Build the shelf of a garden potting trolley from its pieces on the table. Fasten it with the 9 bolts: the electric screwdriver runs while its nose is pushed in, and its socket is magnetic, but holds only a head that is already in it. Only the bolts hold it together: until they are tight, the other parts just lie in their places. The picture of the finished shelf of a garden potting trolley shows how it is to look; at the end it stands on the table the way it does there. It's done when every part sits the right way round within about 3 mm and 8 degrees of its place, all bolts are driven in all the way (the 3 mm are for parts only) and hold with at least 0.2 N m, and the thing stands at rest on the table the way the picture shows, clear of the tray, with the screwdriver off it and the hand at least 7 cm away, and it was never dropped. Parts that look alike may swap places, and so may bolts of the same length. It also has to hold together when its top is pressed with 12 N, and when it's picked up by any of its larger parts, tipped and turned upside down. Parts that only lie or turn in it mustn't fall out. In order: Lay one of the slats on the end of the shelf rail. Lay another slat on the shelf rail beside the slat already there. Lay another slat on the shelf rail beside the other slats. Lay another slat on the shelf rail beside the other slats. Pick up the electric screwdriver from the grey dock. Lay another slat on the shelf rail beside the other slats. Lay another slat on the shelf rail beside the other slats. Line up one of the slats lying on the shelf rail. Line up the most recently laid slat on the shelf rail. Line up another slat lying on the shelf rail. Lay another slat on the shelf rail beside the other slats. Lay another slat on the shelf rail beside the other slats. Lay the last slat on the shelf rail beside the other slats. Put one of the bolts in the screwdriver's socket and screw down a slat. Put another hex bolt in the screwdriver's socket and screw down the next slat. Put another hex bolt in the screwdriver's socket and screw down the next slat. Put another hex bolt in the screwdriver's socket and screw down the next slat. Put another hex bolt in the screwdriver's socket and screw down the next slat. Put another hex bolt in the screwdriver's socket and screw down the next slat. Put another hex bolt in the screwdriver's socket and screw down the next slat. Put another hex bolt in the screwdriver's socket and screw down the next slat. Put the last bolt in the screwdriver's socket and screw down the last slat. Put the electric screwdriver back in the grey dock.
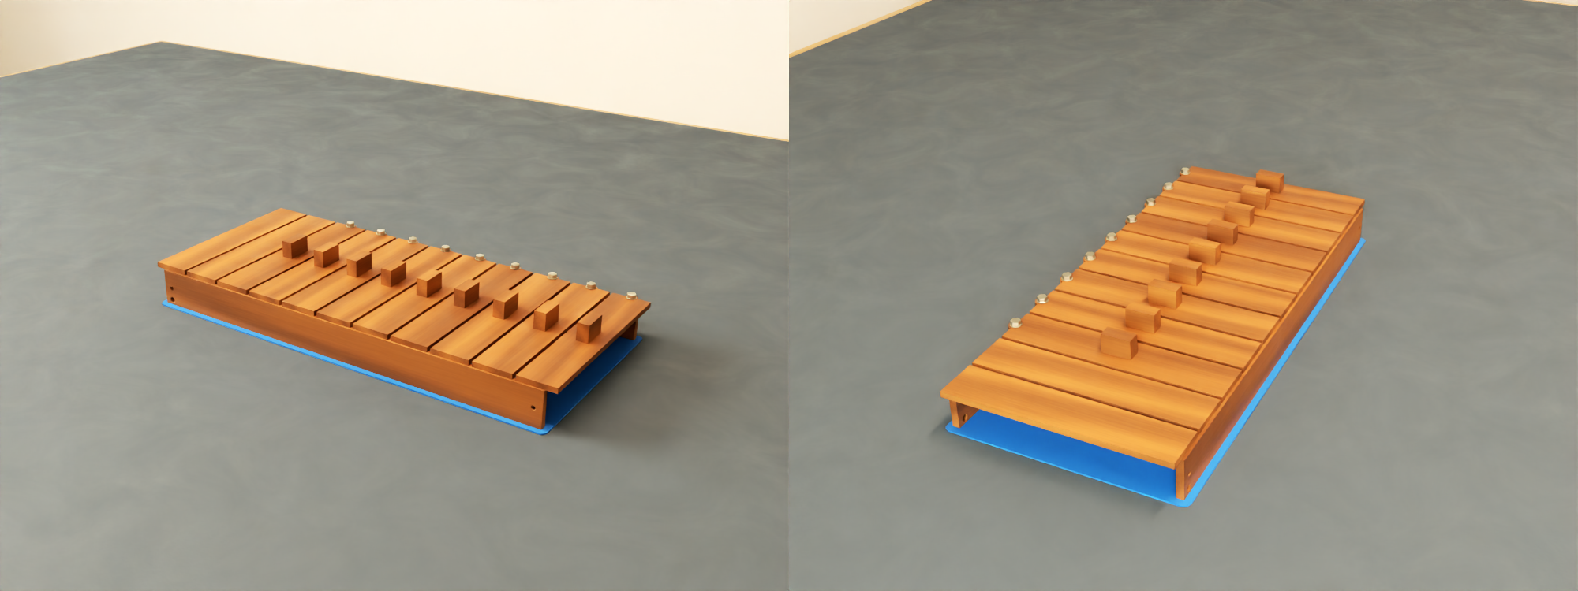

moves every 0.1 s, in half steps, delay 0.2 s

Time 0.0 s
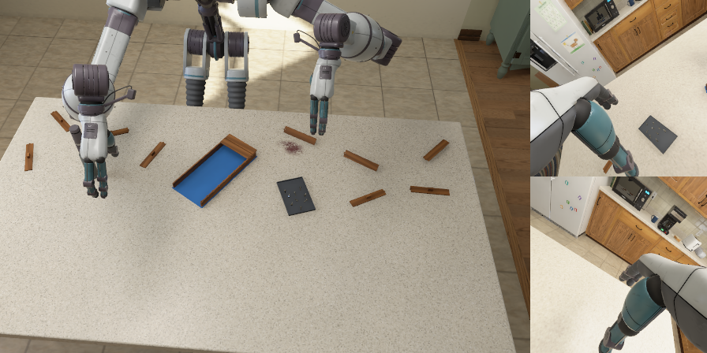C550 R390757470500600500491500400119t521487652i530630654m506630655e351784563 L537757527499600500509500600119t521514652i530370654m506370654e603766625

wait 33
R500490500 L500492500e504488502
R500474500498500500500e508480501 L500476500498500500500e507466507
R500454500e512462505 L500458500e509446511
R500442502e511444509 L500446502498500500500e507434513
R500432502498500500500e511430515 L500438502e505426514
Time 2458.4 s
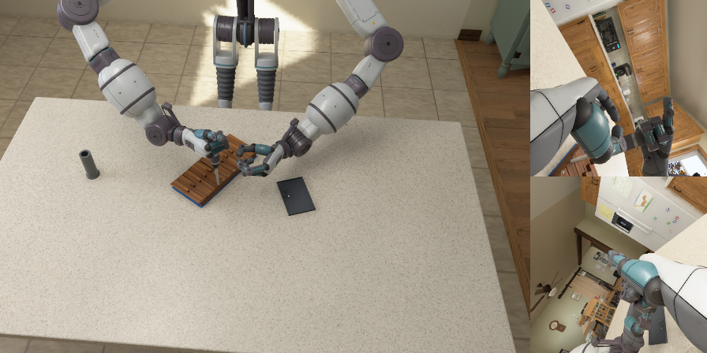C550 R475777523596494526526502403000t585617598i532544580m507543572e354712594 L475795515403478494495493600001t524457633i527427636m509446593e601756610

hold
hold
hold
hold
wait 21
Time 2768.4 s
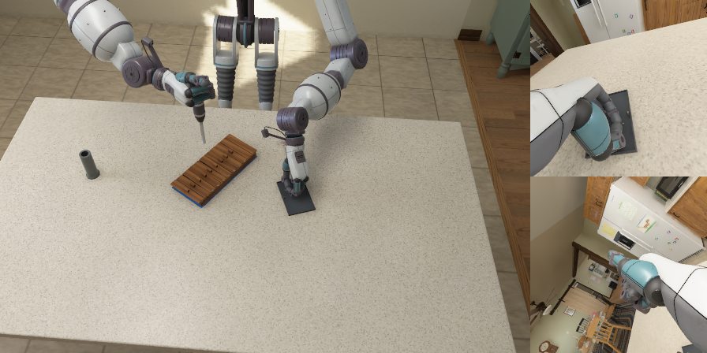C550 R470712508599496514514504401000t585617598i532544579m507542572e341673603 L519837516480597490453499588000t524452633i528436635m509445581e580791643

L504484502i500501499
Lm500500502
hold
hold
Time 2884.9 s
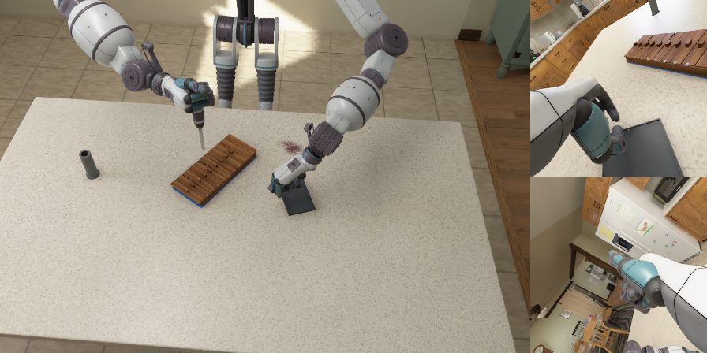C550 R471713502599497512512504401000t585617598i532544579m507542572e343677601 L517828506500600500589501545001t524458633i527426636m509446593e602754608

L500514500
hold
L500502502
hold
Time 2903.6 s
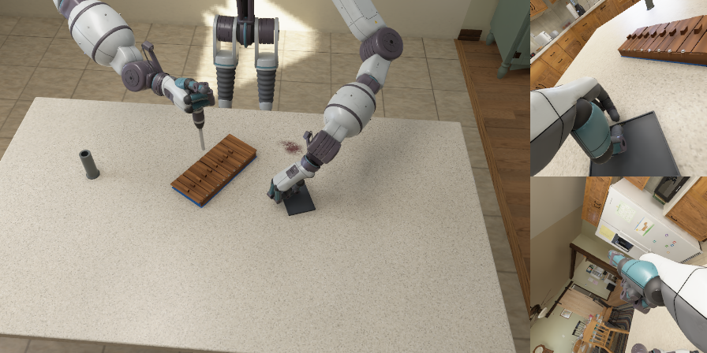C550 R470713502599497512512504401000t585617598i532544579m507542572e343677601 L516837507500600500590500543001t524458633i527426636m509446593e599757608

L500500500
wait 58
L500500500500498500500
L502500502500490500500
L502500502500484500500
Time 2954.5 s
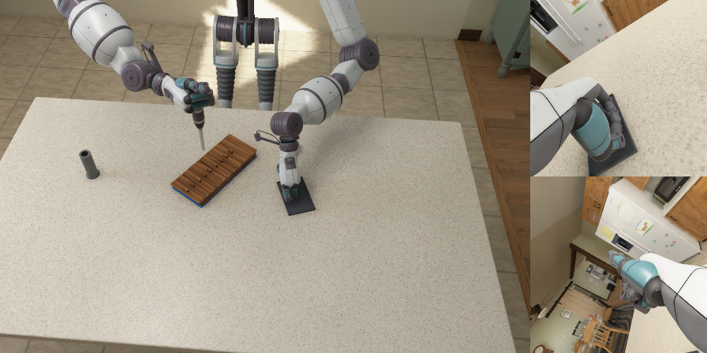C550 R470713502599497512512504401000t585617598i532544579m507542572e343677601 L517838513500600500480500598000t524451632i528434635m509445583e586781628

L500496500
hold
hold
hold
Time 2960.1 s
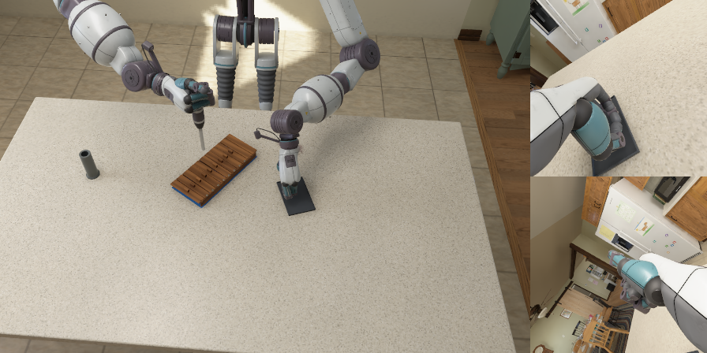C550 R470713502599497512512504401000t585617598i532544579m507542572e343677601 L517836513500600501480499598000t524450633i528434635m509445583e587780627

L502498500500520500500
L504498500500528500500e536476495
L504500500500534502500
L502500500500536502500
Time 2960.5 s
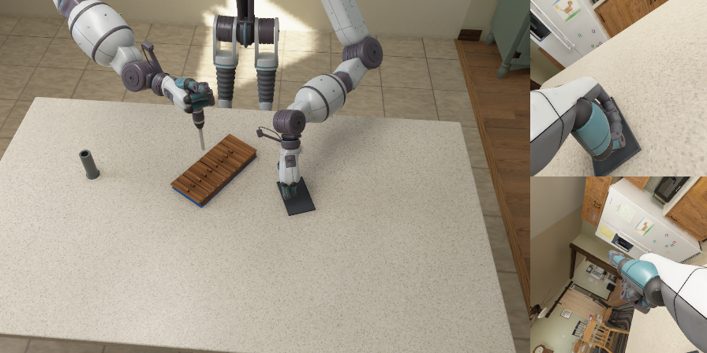C550 R470713502599497512512504401000t585617598i532544579m507542572e343677601 L517836513501600500490500600000t524450633i528434635m509445583e589779627

L502496498500536502500
L502498500500536502500
L502500500500538502500
L504500500500538502500
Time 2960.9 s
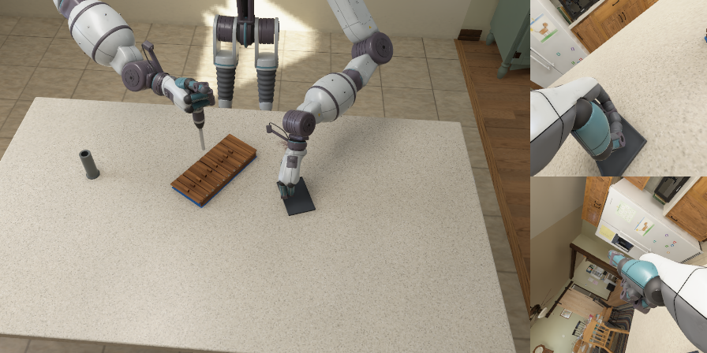C550 R471713502599497512512504401000t585617598i532544579m507542572e343677601 L517836513501600500517500599000t524450633i528434635m509445583e596773626

L504500500500536502500
L502498500500536502500
L502498500500536502500
L502498500500538502500
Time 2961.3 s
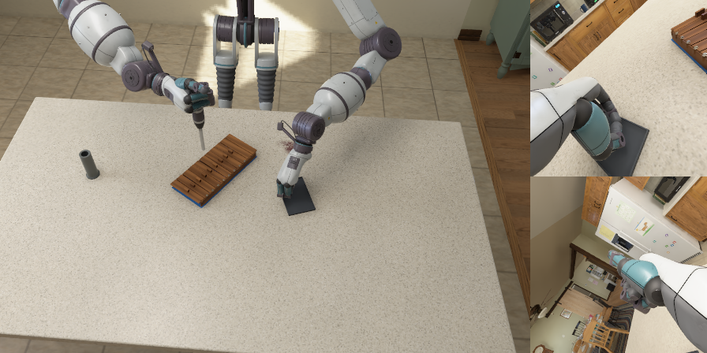C550 R471713502599497512512504401000t585617598i532544579m507542572e343677601 L517836513501600500543500590000t524450633i528434635m509445583e602766623

L502500500502538502500
L504500498502536502500e512466473
L502500498500536502500t500498499
L504498500500536500500
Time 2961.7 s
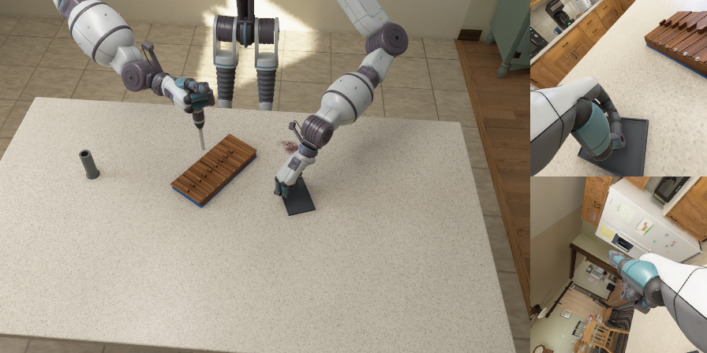C550 R470713502599497512512504401000t585617598i532544579m507542572e343677601 L518836513500600500567500575000t524450633i528434635m509445583e606760619

L502498500502536500500
L502498500502536502500
L502500500502538502500
L502500500500538500500
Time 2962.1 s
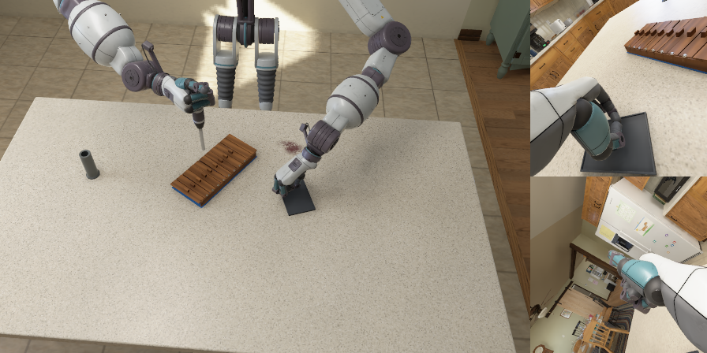C550 R471713502599497512512504401000t585617598i532544579m507542572e343677601 L518836512500600499584500554000t524450633i528434635m509445583e606755614

L502500500500536500500
L502500500502536500500
L502498500502536500500
L500498500502536500500
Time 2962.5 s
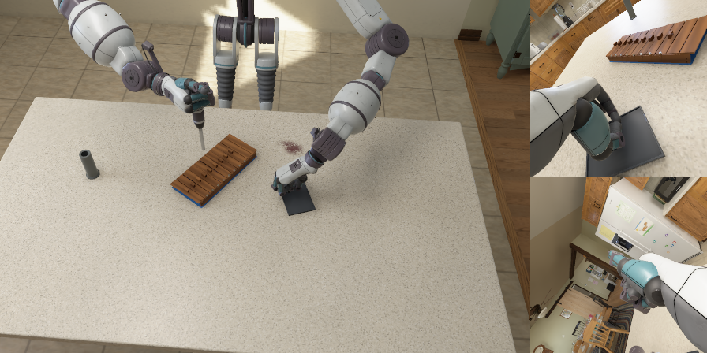C550 R471713502599497512512504401000t585617598i532544579m507542572e343677601 L519836513500600499596500529000t524450633i528434635m509445583e604754610

L502500500502536500500
L502500498500536500500
L502500500500536500500e471490470
L502500500502536498500
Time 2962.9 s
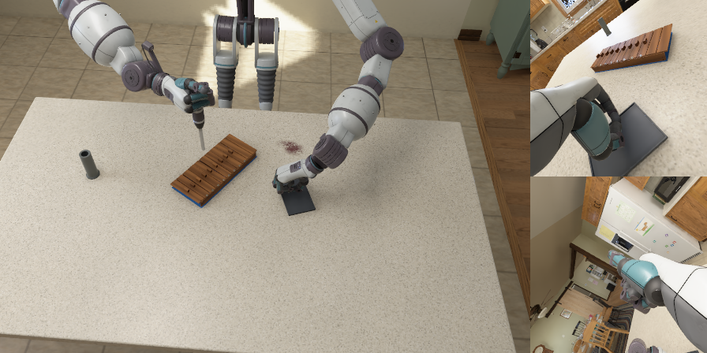C550 R470713502599497512512504401000t585617598i532544579m507542572e343677601 L519836513499600499600501501000t524450633i528434635m509445583e598754605

L502498498502536498500
L500504502502536498500
L502500500500536498500
L502498498500536500500
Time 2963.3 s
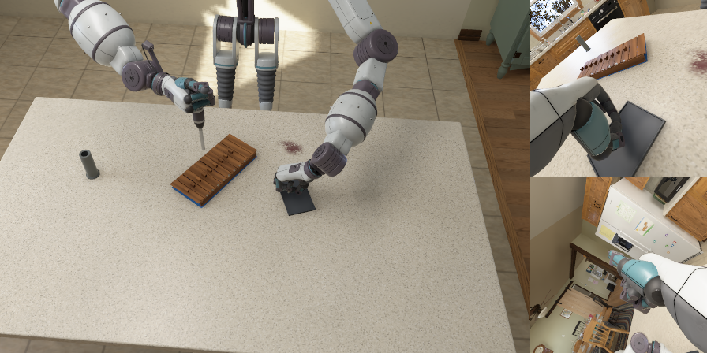C550 R471713502599497512512504401000t585617598i532544579m507542572e343677601 L519836513499600499596501474000t524450633i528434635m509445583e592753599

L502500500502532498500
L500504500502528498500
L500508498500518498500
L500514500
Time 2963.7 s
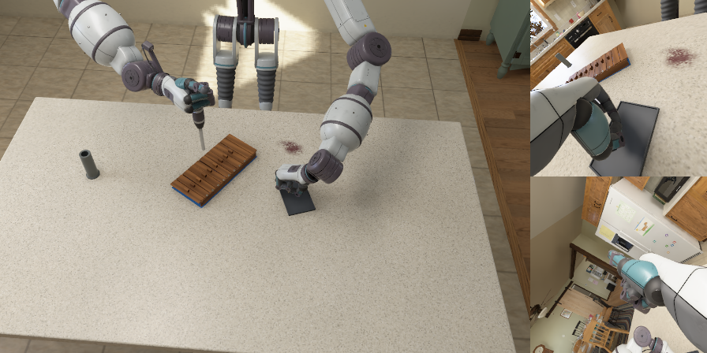C550 R471713502599497512512504401000t585617598i532544579m507542572e343677601 L520836513499600499587501450000t524450633i528434635m509445583e585752593

L502514502
L500508500
L500504500
hold
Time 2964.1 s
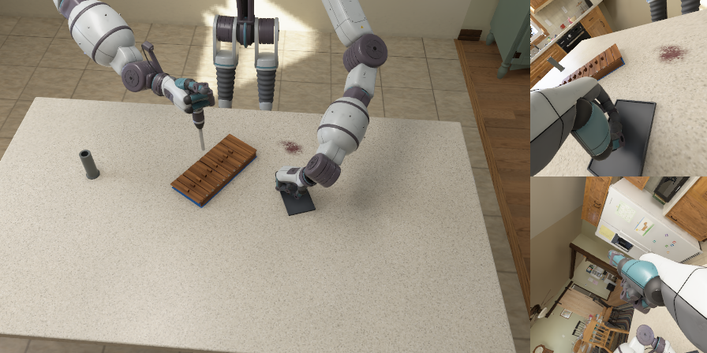C550 R470713502599497512512504401000t585617598i532544579m507542572e343677601 L520839512499600499584500445000t524450633i528434635m509445583e582752591

hold
hold
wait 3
Lt500499500i500501500
Lt500501500i500499500
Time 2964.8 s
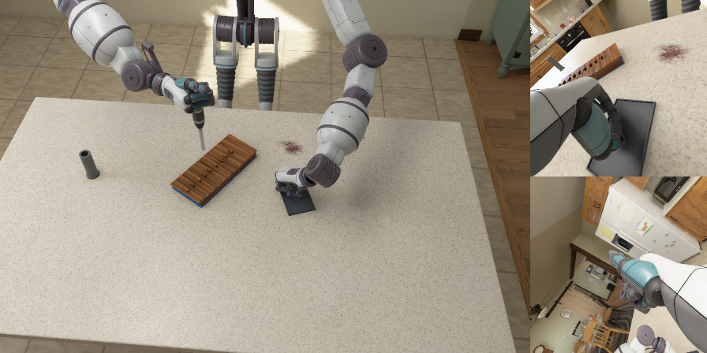C550 R470713502599497512512504401000t585617598i532544579m507542572e343677601 L520839512499600499584500446000t524450633i528434635m509445583e582752591

hold
hold
Lt500503500i499496500m500500502
Lt500506500i499493500m500500506
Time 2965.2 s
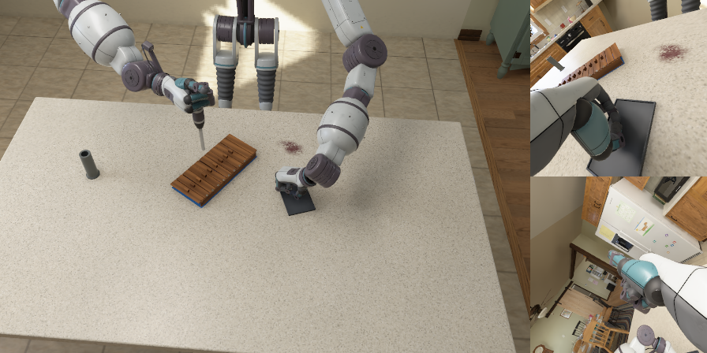C550 R470713502599497512512504401000t585617598i532544579m507542572e343677601 L520839512499600499584500446000t524451633i528434635m509445583e582752591

Lm500500507
Lm500500506
hold
Lm500500502
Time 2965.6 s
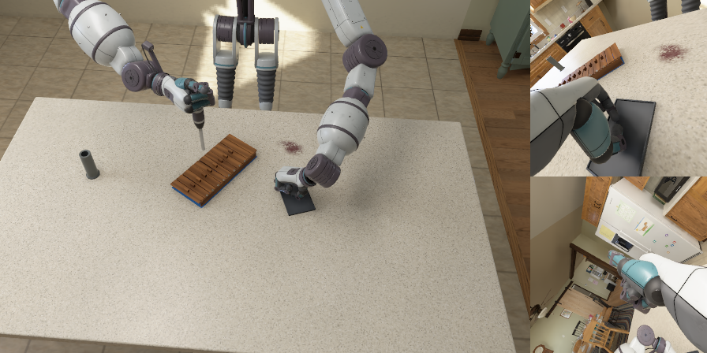C550 R470713502599497512512504401000t585617598i532544579m507542572e343677601 L520839512499600499584500446000t524456633i527427635m509446589e582752591

Lm499500502
hold
Lm500500501
hold
L500494500
L498486500
L500484500502492502500
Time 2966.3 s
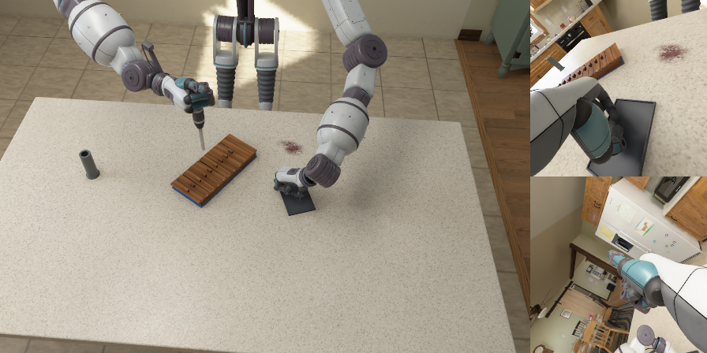C550 R470713502599497512512504401000t585617598i532544579m507542572e343677601 L520839512499600499584500446001t524457633i527427635m509446593e582752591

L502488500502482502500e523498508
L504496502502474502500
L502498502502468504500
L502496502502464504500
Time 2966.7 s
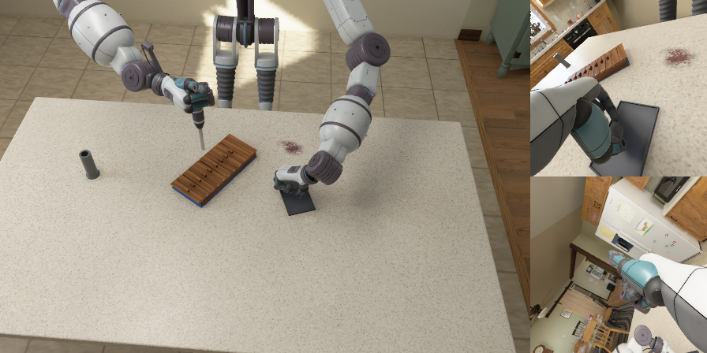C550 R470713502599497512512504401000t585617598i532544579m507542572e343677601 L520837512499600500588501453001t524457633i527427635m509446593e584752592

L504498502502462504500
L502500504502462504500
L504500504500462504500
L502498502500464504500e537502533
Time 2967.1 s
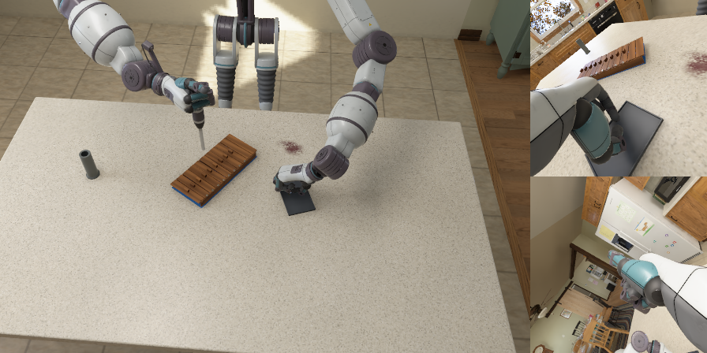C550 R470713502599497512512504401000t585617598i532544579m507542572e343677601 L520836513497600503598504479001t524457633i527427635m509446593e591753598

L504500504503464506500
L502498502502464506500
L504500502502462504500
L502498502500462504500
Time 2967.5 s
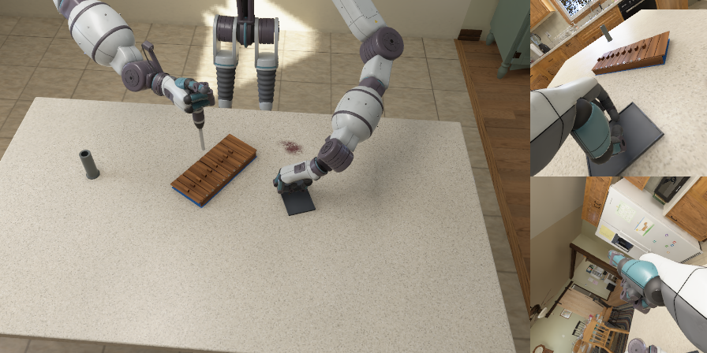C550 R470713502599497512512504401000t585617598i532544579m507542572e343677601 L521836513493600503600506507001t524457633i527427635m509446593e598754605

L504500504500464504500
L503500506502464504500
L502500504502464504500e528492526
L502498502500464504500
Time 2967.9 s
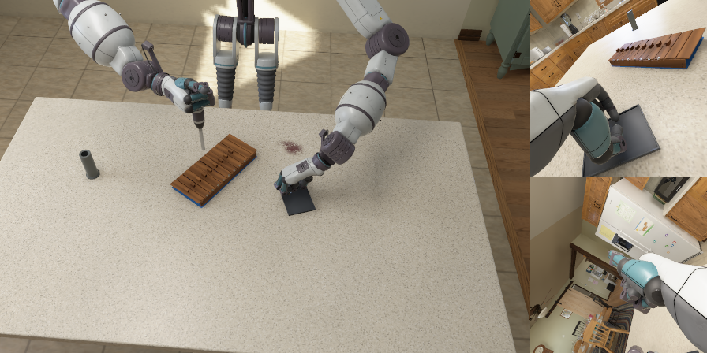C550 R470713502599497512512504401000t585617598i532544579m507542572e343677601 L521836514490599503594508534001t524457633i527427635m509446593e604755611

L502498502500464504500
L501500506502464504500
L502500504502464504500
L502498502502462504500
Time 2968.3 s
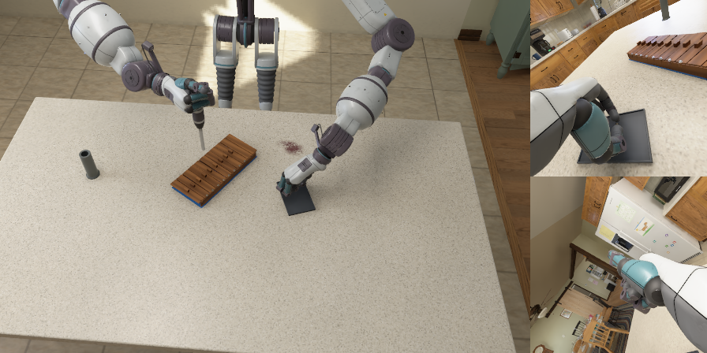C550 R470713502599497512512504401000t585617598i532544579m507542572e343677601 L521836514487599502581509559001t524457633i527427635m509446593e610754616

L502500504502462504500
L502500504502464502500
L502500504502464502500
L502500502500464502500
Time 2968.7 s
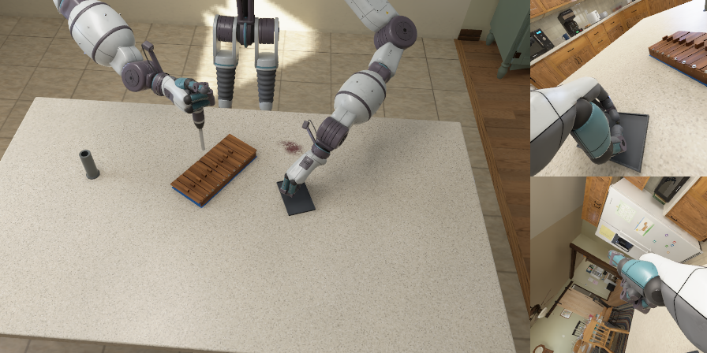C550 R470713502599497512512504401000t585617598i532544579m507542572e343677601 L522836515484599501561509579001t524457633i527427635m509446593e613754621

L502502504502464502500
L502500504502462502500
L500500502502462502500
L502500504502462502500
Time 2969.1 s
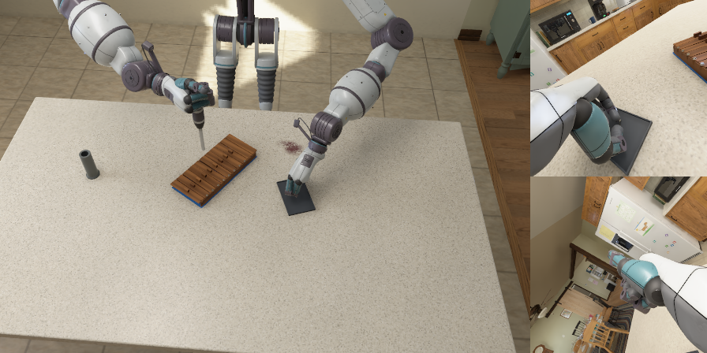C550 R470713502599497512512504401000t585617598i532544579m507542572e343677601 L522835515482598498537508593001t524457633i527427635m509446593e612760628

L500500504502464502500
L500500504502464502500
L500500504502462502500
L502502504502462502500
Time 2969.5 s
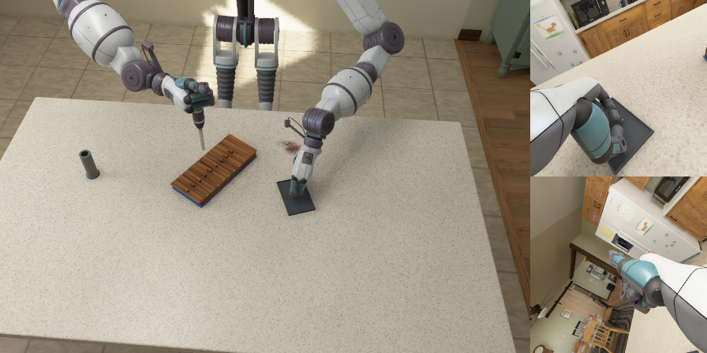C550 R470713502599497512512504401000t585617598i532544579m507542572e343677601 L523835515480598495510507599001t524457633i527427635m509446593e607769634

L500502504504464500500
L500500504504464500500
L500500502502462502500e460532507
L500502504504462502500
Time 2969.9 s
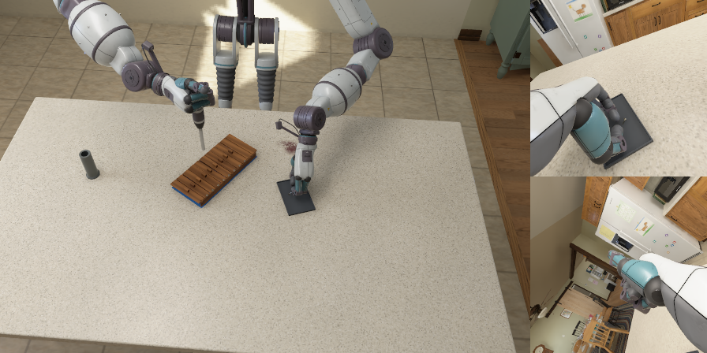C550 R470713502599497512512504401000t585617598i532544579m507542572e343677601 L523835516480598492482504598001t524457633i527427635m509446593e600777639

L500502504504464500500
L500500502504464500500
L498500504504466502500
L498500504502474500500
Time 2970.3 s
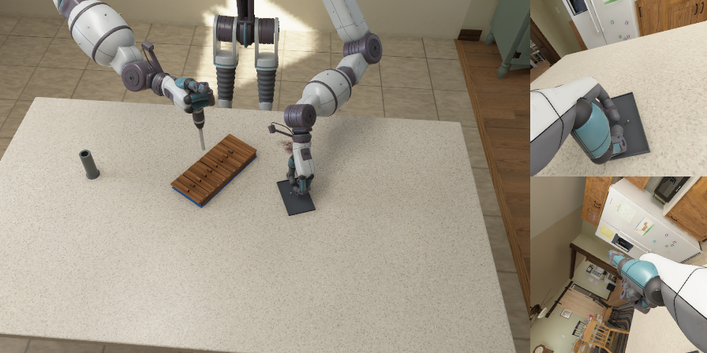C550 R471713502599497512512504401000t585617598i532544579m507542572e343677601 L524835516480597488455502589001t524457633i527427635m509446593e592784641

L498502504502484500500
L500502502502492500500
hold
hold
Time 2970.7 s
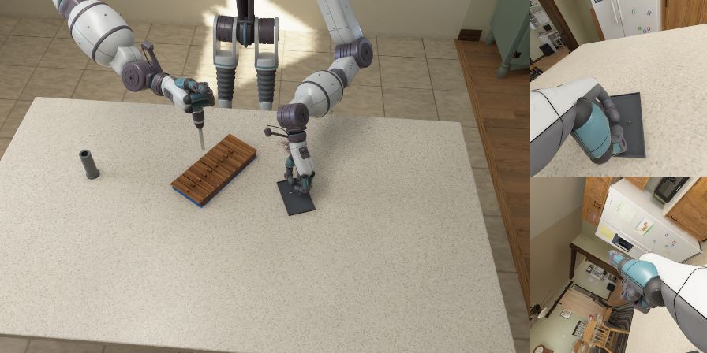C550 R470713502599497512512504401000t585617598i532544579m507542572e343677601 L524835517481597487441500580001t524457633i527427635m509446593e584788642

hold
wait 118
L498502500500498500500
L496504496
L493506491500496500500
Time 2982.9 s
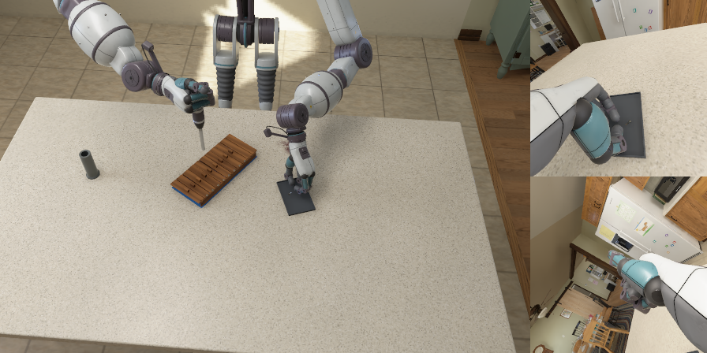C550 R470713502599497512512504401000t585617598i532544579m507542572e343677601 L524835517482597487440500580001t524457633i527427635m509446593e584789642

L491506487500492500500
L489508487500492500500
L491510489500494500500
L495508492
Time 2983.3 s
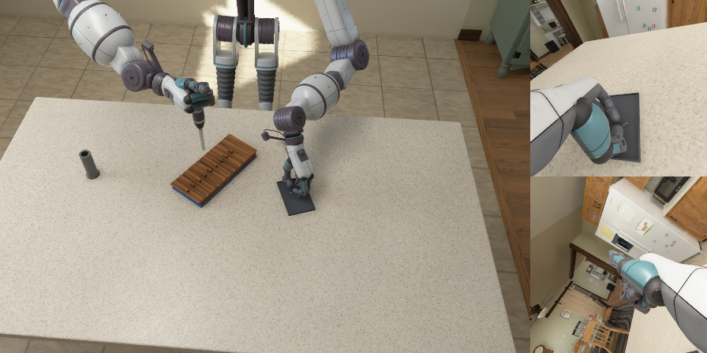C550 R471713502599497512512504401000t585617598i532544579m507542572e343677601 L522837515482597486437499578001t524457633i527427635m509446593e580790640

L498508496
L500510500
L500510502
L500506502
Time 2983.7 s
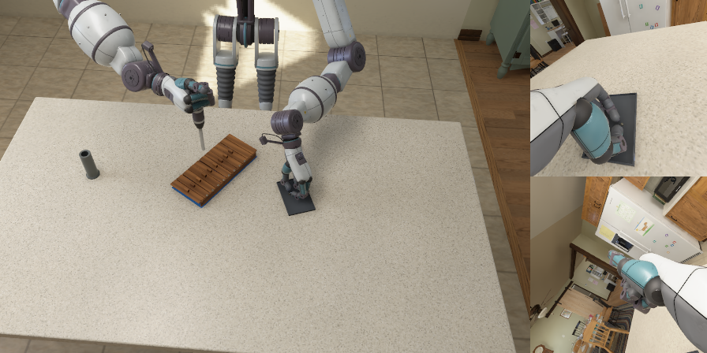C550 R470713502599497512512504401000t585617598i532544579m507542572e343677601 L521839513482597486435499576001t524457633i527427635m509446593e577791639

hold
Lt500500501
L500502500
hold
Lt500501501
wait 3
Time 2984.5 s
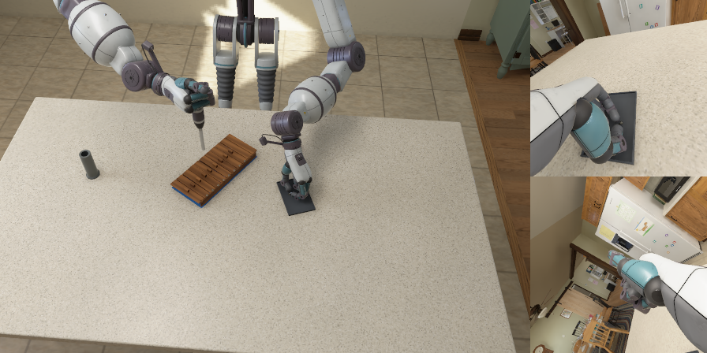C550 R470713502599497512512504401000t585617598i532544579m507542572e343677601 L521840513482597486435499576000t524457633i527427635m509446593e577791639

hold
Lt501502502
hold
hold
Lt500502502
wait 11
Lt500503502
hold
hold
hold
Lt500499501i500501501
Lt500496500i501504501
hold
Lt500496500i501505500
Lt500497500i500505500
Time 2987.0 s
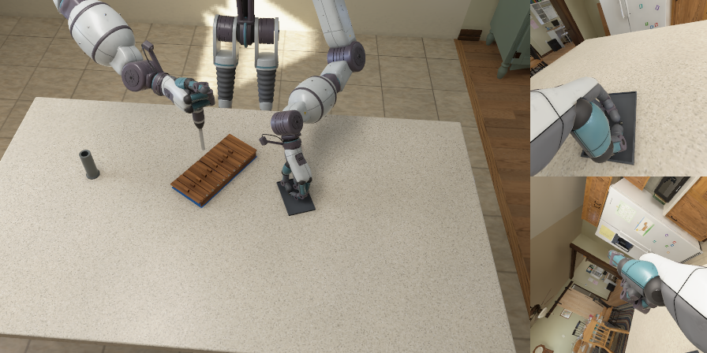C550 R470713502599497512512504401000t585617598i532544579m507542572e343677601 L521840513482597486436499576000t524455633i527429636m509446593e577791639

Lt500497500
Lt500497500
Lt500501500
Lt500499499i501503498m500500499
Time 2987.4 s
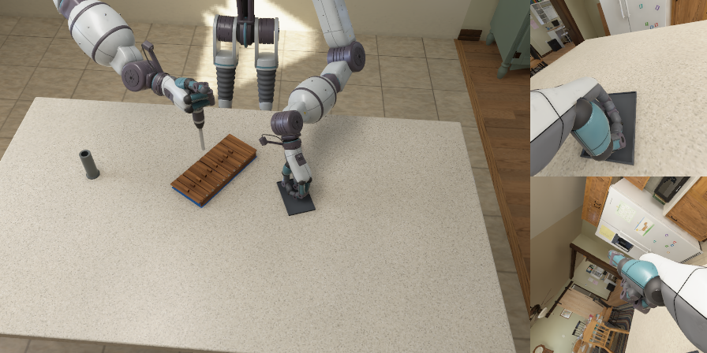C550 R470713502599497512512504401000t585617598i532544579m507542572e343677601 L521840513482597486436499576000t524451633i528434636m509446593e577791639

Lt500497498i501505497m500500496
Lt500495498i501506497
Lm500500496
Lm500500496
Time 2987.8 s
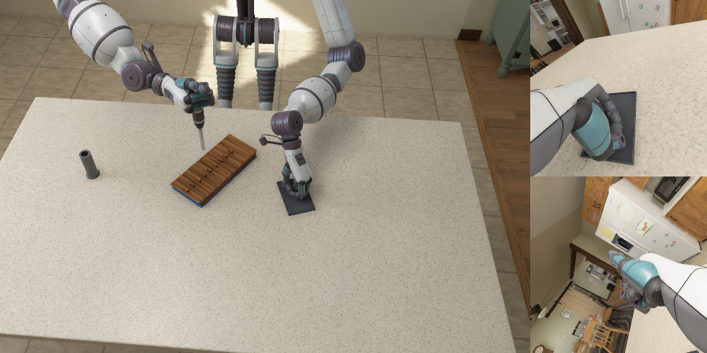C550 R470713502599497512512504401000t585617598i532544579m507542572e343677601 L521840513482597486436499576000t524451632i528435635m509446590e577791639

Lm500500496
Lm500500496
Lm500500496
Lm500500496
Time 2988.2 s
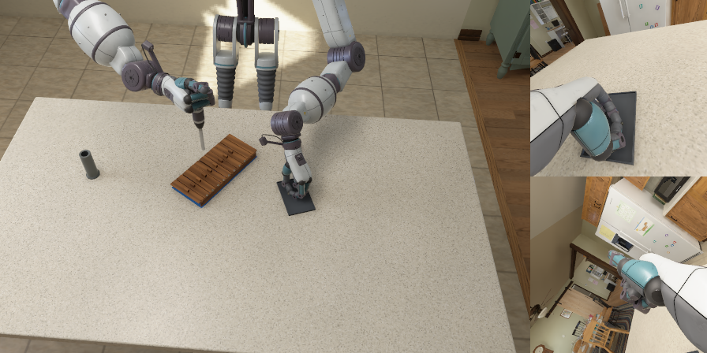C550 R470713502599497512512504401000t585617598i532544579m507542572e343677601 L521840513482597486436499576000t524451633i528435635m509446585e577791639

Lt501497498i501504498m500500496
Lt500497499i500503499m500499497
L502498500t500498499m500499499
L502494500i500502499m500500501
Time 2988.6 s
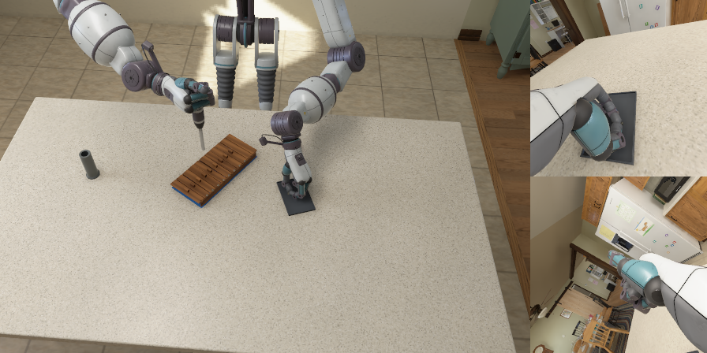C550 R470713502599497512512504401000t585617598i532544579m507542572e343677601 L521840513482597486435499576000t524451633i528435635m509445580e577791639

L502484502t500498499m500500502
L504474504i500501499m500500503e512492495
L504474506t500499499m500500503
L504478506m500500503
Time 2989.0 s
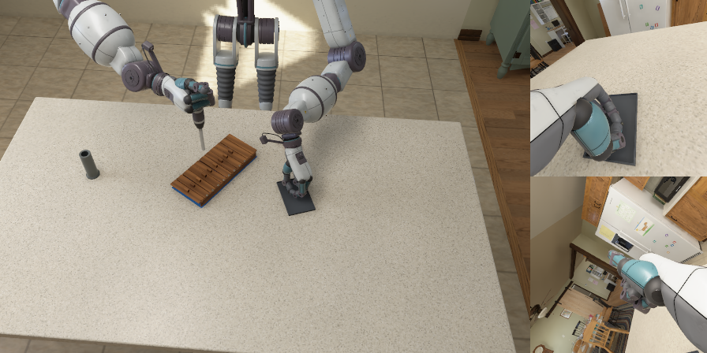C550 R470713502599497512512504401000t585617598i532544579m507542572e343677601 L522837514482597486435499576000t524451633i528436635m509445581e577791639

L502486504
Lm500500502
L500498500
hold
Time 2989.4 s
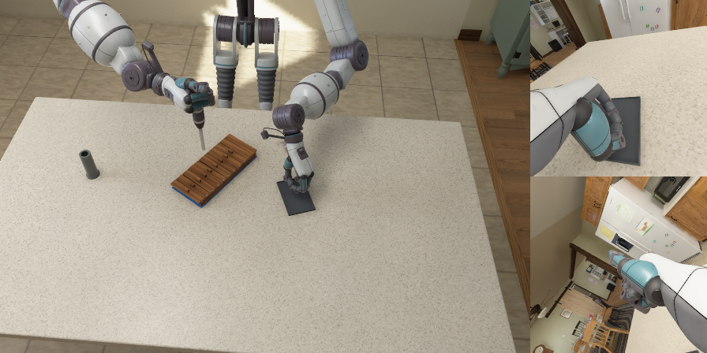C550 R471713502599497512512504401000t585617598i532544579m507542572e343677601 L523833514482597486435499576000t524452633i528435635m509445584e580790639

hold
Lm500501501
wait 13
Lt501499500
hold
hold
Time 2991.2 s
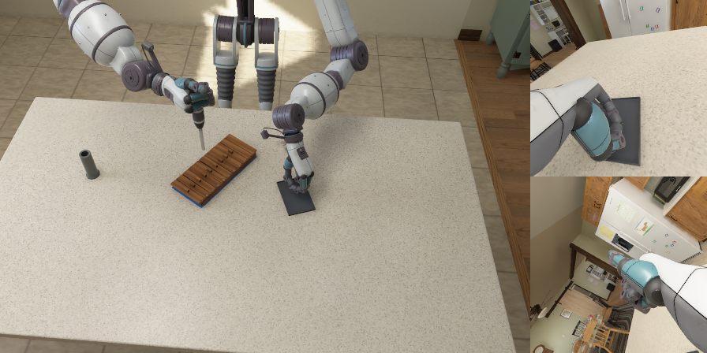C550 R470713502599497512512504401000t585617598i532544579m507542572e343677601 L523833514482597486436499576000t524452633i528435635m509446586e580790639

hold
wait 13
Li500501500
hold
hold
